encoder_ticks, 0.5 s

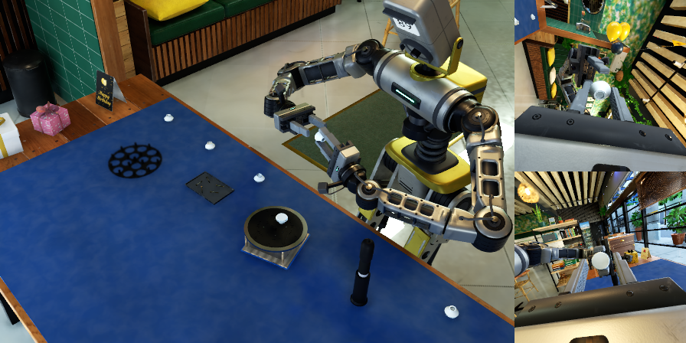R joints 46 49 -48 113 -24 39 -80, 400 -29 398, -1 98 19, 100 1 0, 46. L joints 61 51 -71 113 4 34 -17, 399 7 392, 1 -97 24, 0 24 97, 36. Torso joints 433. Base. Camera 1149 983 1280, -38 -67 -64, -87 50 -1
2574,2609,1496,3329,1779,2495,1132,46,2743,2634,1240,3328,2092,2431,1860,36,433,0,0,2048

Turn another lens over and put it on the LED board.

2588,2571,1465,3333,1748,2453,1141,46,2743,2634,1240,3328,2092,2431,1860,33,433,0,0,2048
